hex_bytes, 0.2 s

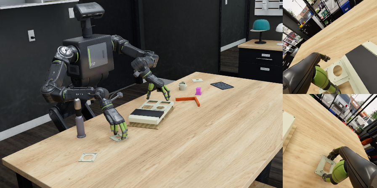R -151 712 1481, 1 100 -1, 64 -1 -77, 52, tips 15 13 125, 24 79 125, 6 82 126, -10 40 59, -21 40 53. L 57 628 1757, 2 100 3, -96 1 29, 96, tips 15 12 123, 23 -105 125, 6 -106 125, -10 -40 66, -21 -39 60. Base. Camera 731, -2 32 95, 100 6 0

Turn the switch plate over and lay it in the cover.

7FF7FC7E78008008009BF80080080080080080080080080080180D7EC7F68087F4800800800800800800000800800800800800800800800800800800800800800800800800800
